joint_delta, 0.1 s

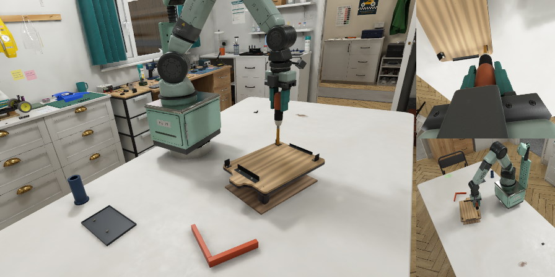R joints -34 26 -27 120 19 38 103, 395 55 238, 0 1 -100, -95 31 0, 34. Camera 717 -763 517, -57 71 -41, 80 59 -8

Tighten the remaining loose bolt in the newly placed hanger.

R502506504504505490497490
